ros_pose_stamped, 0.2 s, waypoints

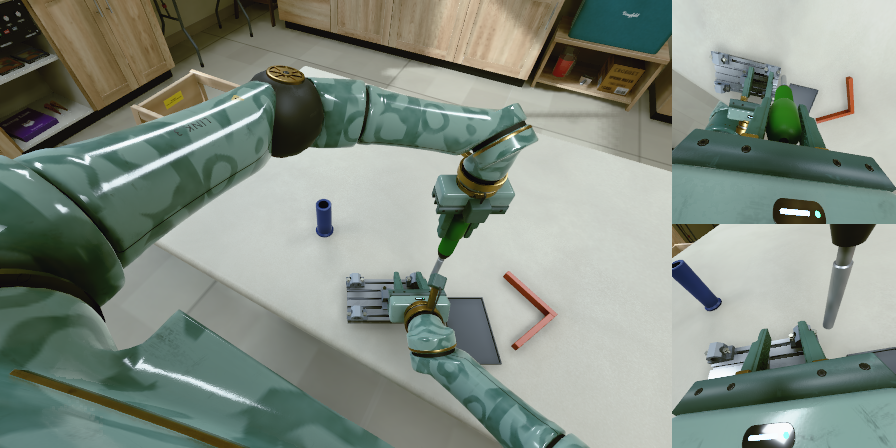R 488 78 61, 77 44 -46, 50 -86 1, 39. L 523 32 230, 0 0 -100, 50 -86 0, 36. Base. Camera 98 38 718, 53 31 -79, 50 -87 0
right_pose: {position: {x: 0.4881, y: 0.0778, z: 0.0605}, orientation: {x: -0.825, y: -0.225, z: -0.501, w: 0.132}}
right_gripper: {position: 0.0390}
left_pose: {position: {x: 0.5234, y: 0.0316, z: 0.2297}, orientation: {x: -0.965, y: -0.261, z: -0.001, w: 0.001}}
left_gripper: {position: 0.0356}
base: {forward: 0.0000, left: 0.0000, turn_left: 0.000}

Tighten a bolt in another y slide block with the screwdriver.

right_pose: {position: {x: 0.4874, y: 0.0768, z: 0.0575}, orientation: {x: -0.828, y: -0.223, z: -0.497, w: 0.133}}
left_pose: {position: {x: 0.5235, y: 0.0316, z: 0.2307}, orientation: {x: -0.965, y: -0.261, z: -0.001, w: 0.001}}
left_gripper: {position: 0.0260}
base: {forward: 0.0000, left: -0.0001, turn_left: 0.000}
